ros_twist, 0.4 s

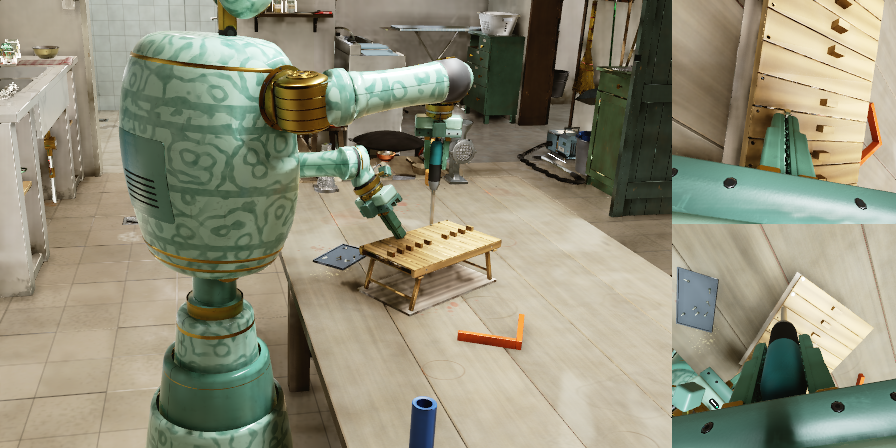R 565 -143 1039, 0 0 -100, 70 -71 0, 31. L 427 -160 892, 40 -41 -82, -9 -91 41, 2. Base. Camera -816 -1275 1507, 64 69 -34, 74 -67 2

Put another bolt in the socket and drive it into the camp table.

right_twist: {linear: {x: -0.002, y: 0.001, z: 0.031}, angular: {x: 0.00, y: 0.00, z: 0.00}}
right_gripper: {position: 0.000}
left_twist: {linear: {x: 0.001, y: 0.013, z: 0.018}, angular: {x: -0.05, y: 0.04, z: 0.06}}
left_gripper: {position: 0.003}
cmd_vel: {linear: {x: 0.000, y: 0.000}, angular: {z: 0.000}}
